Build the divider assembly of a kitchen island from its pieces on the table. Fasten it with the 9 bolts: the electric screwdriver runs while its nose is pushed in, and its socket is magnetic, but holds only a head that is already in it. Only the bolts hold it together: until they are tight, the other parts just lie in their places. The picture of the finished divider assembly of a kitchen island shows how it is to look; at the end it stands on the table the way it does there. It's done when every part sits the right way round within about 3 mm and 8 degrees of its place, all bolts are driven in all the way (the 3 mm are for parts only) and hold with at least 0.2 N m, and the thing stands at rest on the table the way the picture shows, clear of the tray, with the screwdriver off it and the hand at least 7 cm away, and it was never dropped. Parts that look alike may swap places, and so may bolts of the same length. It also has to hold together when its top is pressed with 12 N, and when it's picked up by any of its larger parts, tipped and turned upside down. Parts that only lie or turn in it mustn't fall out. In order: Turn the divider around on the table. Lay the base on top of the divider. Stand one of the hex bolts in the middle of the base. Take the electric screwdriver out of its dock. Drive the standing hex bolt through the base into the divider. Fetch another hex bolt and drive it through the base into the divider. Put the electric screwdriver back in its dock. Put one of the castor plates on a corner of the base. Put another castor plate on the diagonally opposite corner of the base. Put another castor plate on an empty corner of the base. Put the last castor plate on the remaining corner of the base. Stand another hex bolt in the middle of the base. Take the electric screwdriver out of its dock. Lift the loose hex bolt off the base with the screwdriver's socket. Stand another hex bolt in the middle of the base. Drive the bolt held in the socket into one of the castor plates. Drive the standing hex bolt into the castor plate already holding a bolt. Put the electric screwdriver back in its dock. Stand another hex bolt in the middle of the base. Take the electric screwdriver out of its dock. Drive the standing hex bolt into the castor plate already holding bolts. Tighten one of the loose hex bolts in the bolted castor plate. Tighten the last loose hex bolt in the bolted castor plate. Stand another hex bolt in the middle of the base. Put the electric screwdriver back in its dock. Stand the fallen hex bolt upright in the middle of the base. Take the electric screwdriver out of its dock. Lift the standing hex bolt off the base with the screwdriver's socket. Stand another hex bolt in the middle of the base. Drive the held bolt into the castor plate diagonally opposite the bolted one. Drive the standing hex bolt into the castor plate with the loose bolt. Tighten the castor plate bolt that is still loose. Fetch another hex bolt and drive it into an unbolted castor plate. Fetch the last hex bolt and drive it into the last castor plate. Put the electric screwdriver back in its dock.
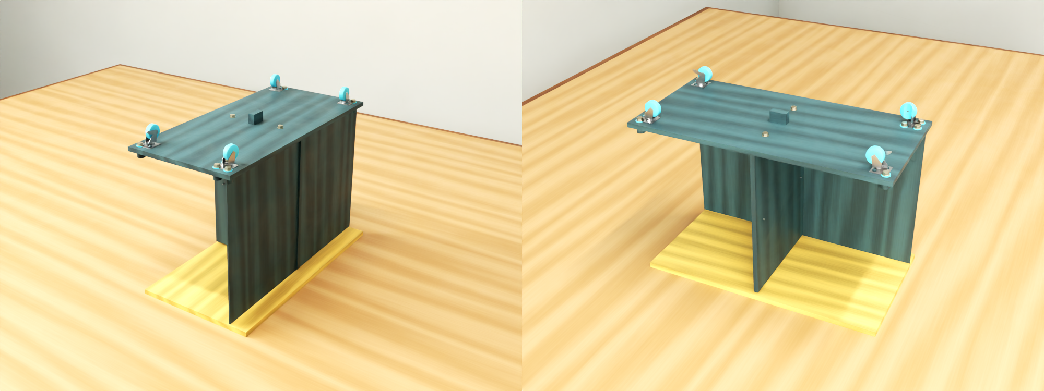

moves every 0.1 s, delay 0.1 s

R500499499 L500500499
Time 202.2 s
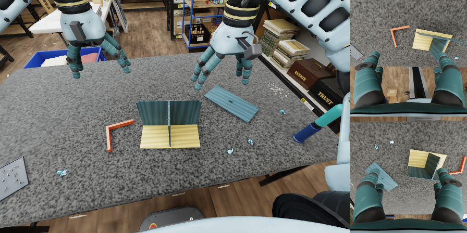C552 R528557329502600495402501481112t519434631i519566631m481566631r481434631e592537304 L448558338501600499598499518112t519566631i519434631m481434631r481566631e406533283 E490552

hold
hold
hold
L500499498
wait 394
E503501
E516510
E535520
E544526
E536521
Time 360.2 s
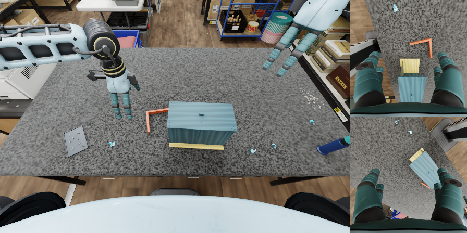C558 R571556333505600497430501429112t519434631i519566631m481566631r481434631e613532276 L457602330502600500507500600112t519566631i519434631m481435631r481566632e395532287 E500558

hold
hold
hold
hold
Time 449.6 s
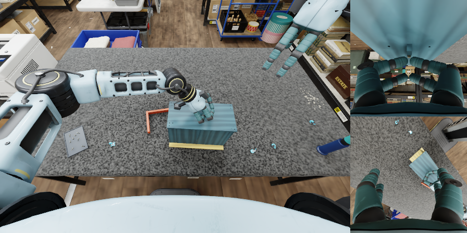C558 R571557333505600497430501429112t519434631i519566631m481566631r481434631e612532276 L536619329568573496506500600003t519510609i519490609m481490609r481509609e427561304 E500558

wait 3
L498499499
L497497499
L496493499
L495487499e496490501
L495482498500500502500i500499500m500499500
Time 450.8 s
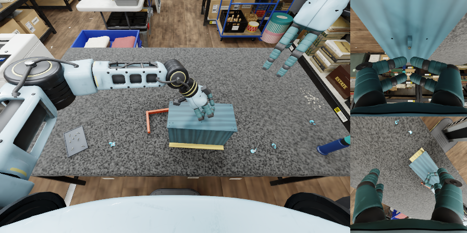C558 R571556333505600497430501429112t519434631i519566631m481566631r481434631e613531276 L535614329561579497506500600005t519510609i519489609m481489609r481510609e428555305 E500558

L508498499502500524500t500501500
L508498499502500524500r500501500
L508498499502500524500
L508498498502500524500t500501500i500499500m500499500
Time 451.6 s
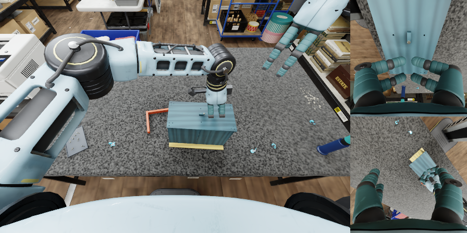C558 R571556333505600497430501429112t519434631i519566631m481566631r481434631e612531276 L538614329518598499506500600008t519512609i519488609m481488609r481512609e455544304 E500558

hold
hold
hold
hold
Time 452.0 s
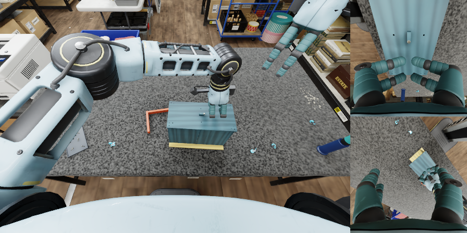C558 R571556333505600497430501429112t519434631i519566631m481566631r481434631e612531276 L538614329514599500506499600008t519512609i519488609m481488609r481512609e459543303 E500558

hold
hold
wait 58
L497499498
L488496498
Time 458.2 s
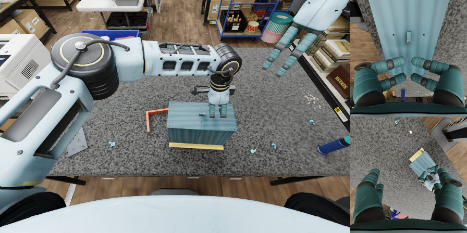C558 R571556333505600497430501429112t519434631i519566631m481566631r481434631e612531276 L538614329514599500506499600008t519512609i519488609m481488609r481512609e459543303 E500558

L476492497
L461486497
L450481495
L442478495
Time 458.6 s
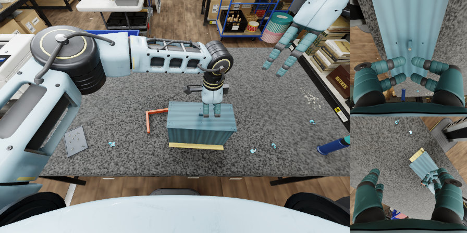C558 R571556333505600497430501429112t519434631i519566631m481566631r481434631e612531276 L530612328515599501506498600008t519512609i519488609m481488609r481512609e452541305 E500558

L438478495
L435481495499498501500
L434485495499497501500
L433488494499495500500
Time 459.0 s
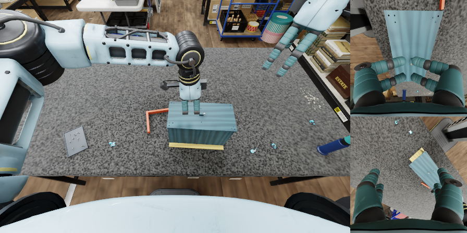C558 R571556333505600497430501429112t519434631i519566631m481566631r481434631e612531276 L512605327515599501505498600008t519512609i519488609m481488609r481512609e433535305 E500558

L432491494499494500500
L432494494499493500500
L431496494499493500500
L431497494499493500500e444501468
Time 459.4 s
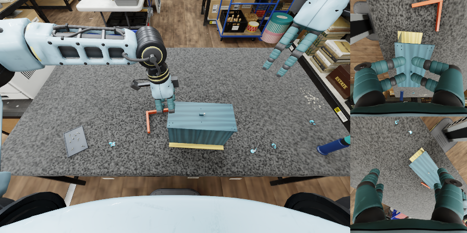C558 R571556333505600497430501429112t519434631i519566631m481566631r481434631e613531276 L491603326516599502499498600008t519512609i519488609m481488609r481512609e413533299 E500558

L431497495499493500500
L432497495499493500500
L432497495499493500500
L432497495499493500500
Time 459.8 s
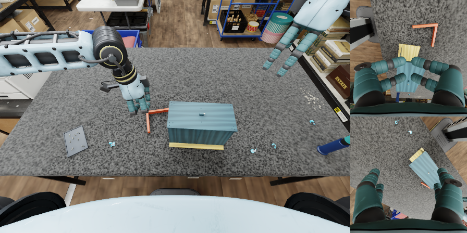C558 R571556333505600497430501429112t519434631i519566631m481566631r481434631e613531276 L469601325517599503491498600008t519512609i519488609m481488609r481512609e395534288 E500558

L432498495499492500500
L432498495499492500500
L432498495499492500500
L434498494499493500500
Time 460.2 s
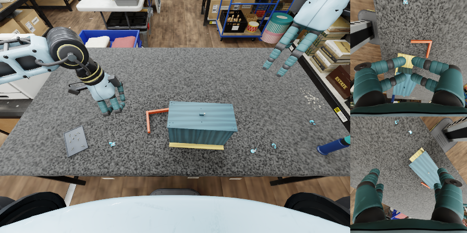C558 R571556333505600497430501429112t519434631i519566631m481566631r481434631e613531276 L448601324518598504483499598008t519512609i519488609m481488609r481512609e382538273 E500558

L437497494500493500500
L447498494500494500500
L459498495
L474499497
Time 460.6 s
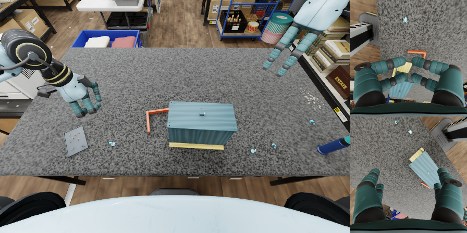C558 R571556334505600497430501429112t519434631i519566631m481566631r481434631e613531276 L430600323518598506476499597008t519512609i519488609m481488609r481512609e375543259 E500558

hold
L495500499499499501500
hold
hold
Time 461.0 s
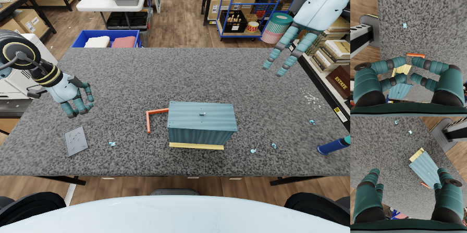C558 R571556334505600497430501429112t519434631i519566631m481566631r481434631e613531276 L425600322518598505474499597008t519512609i519488609m481488609r481512609e373545255 E500558

hold
hold
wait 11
B500494500
B499481500
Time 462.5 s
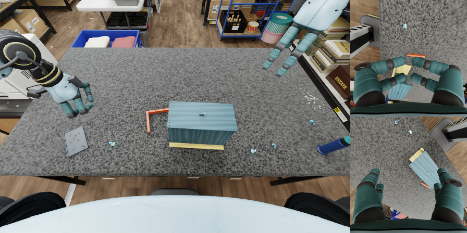C558 R571556334505600497430501429112t519434631i519566631m481566631r481434631e613531276 L425600322517598505474500597008t519512609i519488609m481488609r481512609e373544255 E500558

B499469500
B499465500
B499472500
B499486500
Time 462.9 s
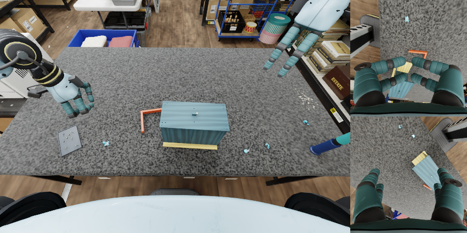C558 R572556334505600497430501429112t519434631i519566631m481566631r481434631e614532276 L425600322518598505474500597008t519512609i519488609m481488609r481512609e374544255 E500558

hold
hold
hold
hold
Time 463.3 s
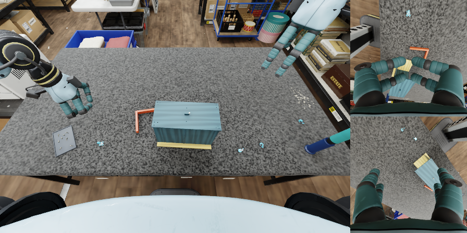C558 R570556334505600497430502429112t519434631i519566631m481566631r481434631e612531277 L424600322518598505474500597008t519512609i519488609m481488609r481512609e373545254 E500558

hold
hold
hold
hold
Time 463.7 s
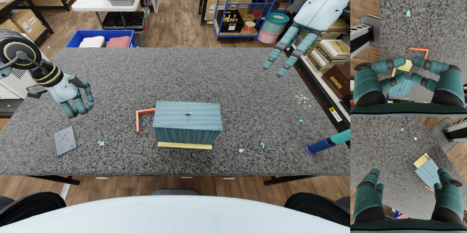C558 R571556334505600497429501429112t519434631i519566631m481566631r481434631e612531276 L424600322517598505474500597008t519512609i519488609m481488609r481512609e373544255 E500558

hold
hold
hold
hold
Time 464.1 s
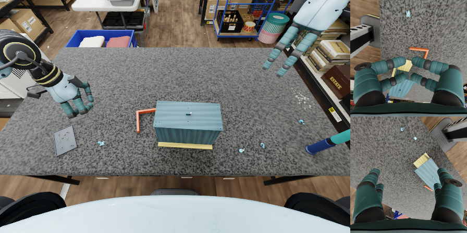C558 R571556334505600497430501429112t519434631i519566631m481566631r481434631e613531276 L425600322518598505474500597008t519512609i519488609m481488609r481512609e374544255 E500558

hold
hold
hold
Rt500502500i500499500m500499500r500501500
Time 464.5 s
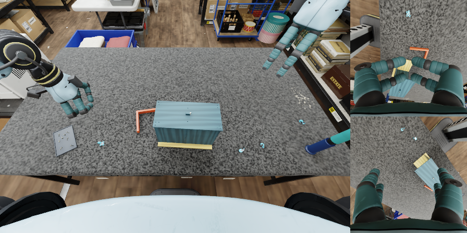C558 R571556334505600497430501429112t519434631i519566631m481566631r481434631e613531276 L425600322517598505474500597008t519512609i519488609m481488609r481512609e373544255 E500558

R507503496t500503501i500495502m500495502r500505502
R517508493t500507502i500488503m500488503r500512503
R532514489t500515504i500476505m500476505r500524505
R546518486t500522504i500465504m500465504r500535504
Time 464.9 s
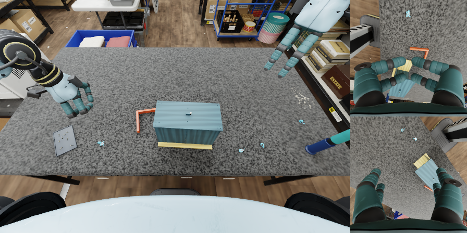C558 R573557333505600497430501429109t519437632i519562632m481562633r481438633e614532275 L425600322518598505474500597008t519512609i519488609m481488609r481512609e374544255 E500558

R555521483t500522502i500465500m500465500r500534500
R559523482t500523499i500465495m500465495r500535495
R561524481t500513498i500481495m500481495r500520495
R561524480t500501496i500512496m500512496r500489496
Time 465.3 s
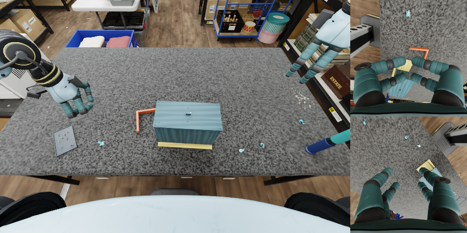C558 R588563329504600497430501429046t519462635i519525635m481525635r481475635e620538265 L425600322518598505474500597008t519512609i519488609m481488609r481512609e373545255 E500558

R561524480t500483497i500531498m500531498r500469498
R562524481t500488499i500524500m500524500r500475500
R562524481t500503499i500504499m500504499r500496499
R562523481t500498499i500507499m500507499r500493499
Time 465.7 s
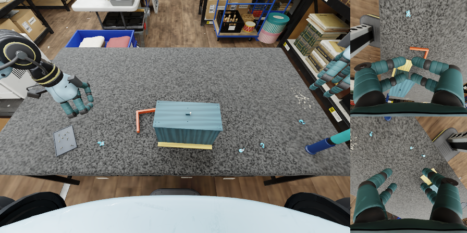C558 R608571323504600497430501429067t519456632i519539632m481539632r481461632e625543253 L425600322518598505474500597008t519512609i519488609m481488609r481512609e373545255 E500558

R561524482t500496499
R561524482t500497499i500503499m500503499r500497499
R560524481t500499500i500501500m500501500r500499500
R560524481t500502500i500498500m500498500
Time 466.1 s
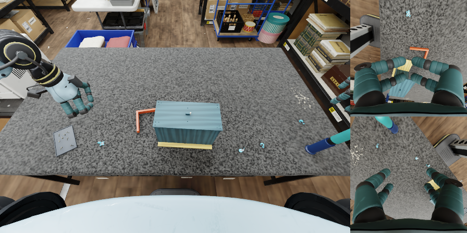C558 R627579318504600497430501429072t519456631i519544631m481544631r481456631e626546245 L425600322518598505474500597008t519512609i519488609m481488609r481512609e373545255 E500558

R560525480t500504500i500494500m500494500r500506500
R560525480t500511499i500483498m500483498r500517498
R559524481t500519498i500471495m500471495r500529495
R558522482t500528493i500460487m500460487r500540487
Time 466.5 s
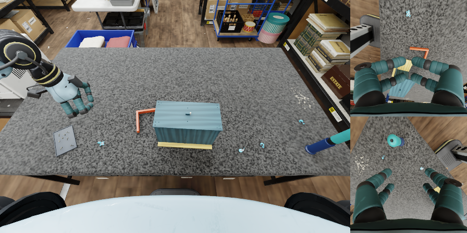C558 R647587312504600497430500429061t519461631i519538631m481538631r481462631e626548240 L424600322517598505474500597008t519512609i519488609m481488609r481512609e373545255 E500558

R550519485t500497501i500506501m500506501r500494501
R539514488t500489502
R525509492
hold
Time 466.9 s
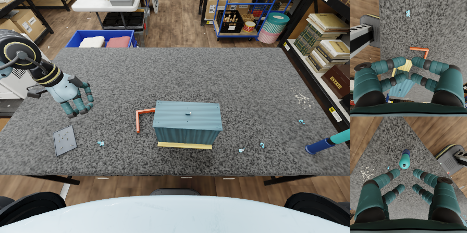C558 R663594307504600497430500429036t519471631i519523629m481523629r481477629e626548241 L424600322517598505474500597008t519512609i519488609m481488609r481512609e373544255 E500558

hold
hold
hold
Ri500501500m500501500
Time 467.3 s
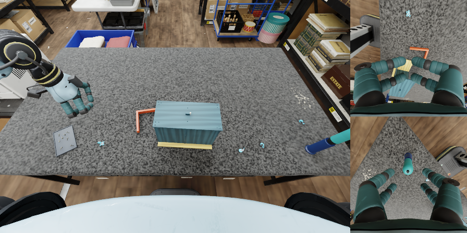C558 R667595306505600497430501429055t519464631i519535631m481535631r481465631e626548242 L424600322517598505474500597008t519512609i519488609m481488609r481512609e373544255 E500558

hold
hold
R499499499500499500500
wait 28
R499503500
R498513501
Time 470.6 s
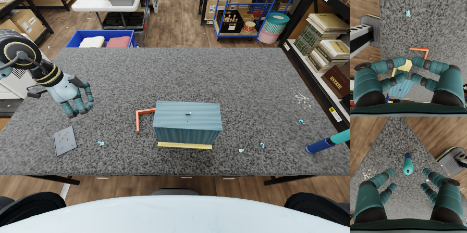C558 R667595306505600497430501428055t519464631i519536631m481536631r481465631e626548242 L424600322517598505474500597008t519512609i519488609m481488609r481512609e373544255 E500558

R497522503499500499500
R496527503
R496524503
R497516502
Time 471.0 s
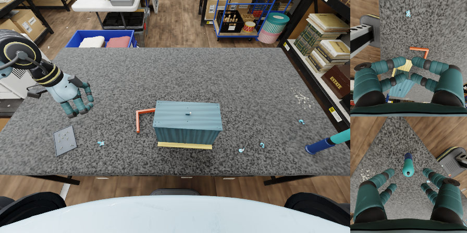C558 R666601307505600496430501428055t519464631i519536631m481536631r481465631e626548243 L424600322517598505474500597008t519512609i519488609m481488609r481512609e373544255 E500558

hold
hold
hold
hold
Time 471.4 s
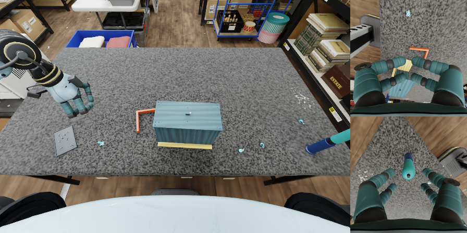C558 R666605308506600496430501428055t519464631i519536631m481536631r481465631e626549243 L424600322517598505474500597008t519512609i519488609m481488609r481512609e373544255 E500558

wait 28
R500507499
R500518499
R501531499
R501540499t500501500i500499500m500499500r500501500
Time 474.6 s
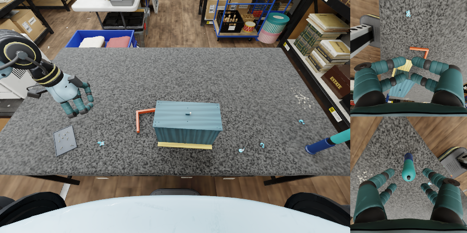C558 R666608308505600496430501428055t519464631i519536631m481536631r481465631e626549243 L424600322517598505474500597008t519512609i519488609m481488609r481512609e373544255 E500558

R500542499
R499537499
R499529498i500499500m500499500r500501500
R498522498t500509499i500487498m500487498r500513498
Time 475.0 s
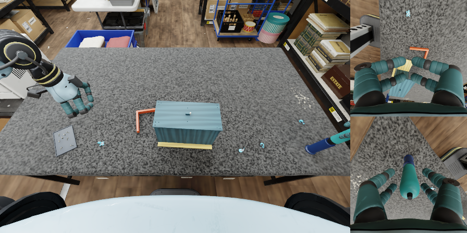C558 R666621308505600496430501428054t519465631i519535631m481535631r481465631e626550246 L424600322517598505474500597008t519512609i519488609m481488609r481512609e373544255 E500558

R499517497t500517496i500475494m500475494r500525494
R499515499t500526492i500462486m500462486r500538486
R500512499t500528489i500461481m500461481r500539481
Rt500493503i500511504m500511504r500488504
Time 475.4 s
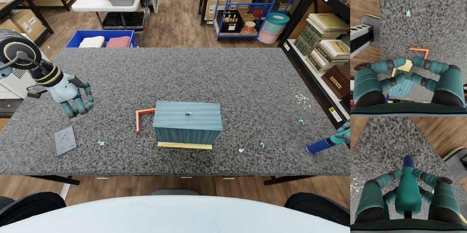C558 R666627308505600496430501428013t519484627i519513626m481512626r481486627e626551247 L424600322517598505474500597008t519512609i519488609m481488609r481512609e373544255 E500558

Rt500488505i500517506m500519506r500484505
Rt500486505i500519506m500522506r500482505
Rt500492502i500512503m500514503r500488503
Rt500499500i500502500m500502500r500498500
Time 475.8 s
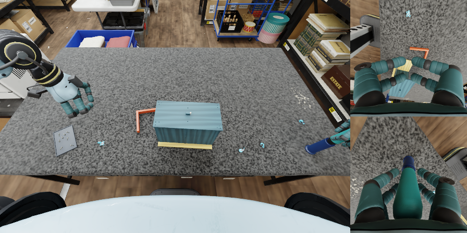C558 R666629308505600496430501428039t519472631i519528632m481528631r481473631e626551248 L424600322517598505474500597008t519512609i519488609m481488609r481512609e373544255 E500558

Rt500502500i500497500m500497500r500502500
Ri500497499r500503499
R499500499t500502500
R499501500r500502500
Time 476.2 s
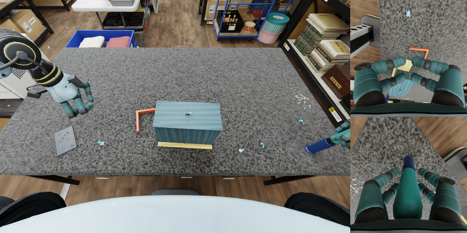C558 R666629308506600496430501428038t519473631i519527631m481527631r481473631e626551248 L425600322517598505474500597008t519512609i519488609m481488609r481512609e373545255 E500558

R499502500r500501500
R499502499
R499502499
R499503499
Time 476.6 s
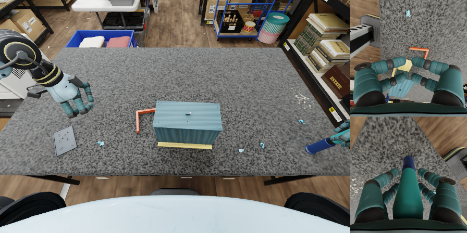C558 R666629308505600496430501428036t519474631i519526631m481527631r481474631e626552248 L425600322517598505474500597008t519512609i519488609m481488609r481512609e373544255 E500558

R499499499
hold
hold
hold
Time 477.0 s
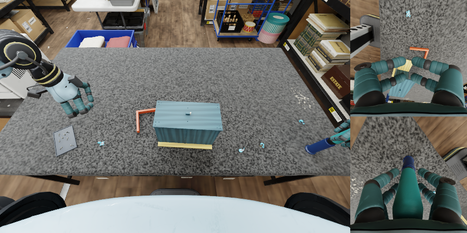C558 R666629308506600496430501428036t519474631i519526631m481527631r481474631e626552248 L425600322517598505474500597008t519512609i519488609m481488609r481512609e373544255 E500558

hold
hold
hold
hold
R500501499
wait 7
Rt500506500i500495500m500494500r500505500
hold
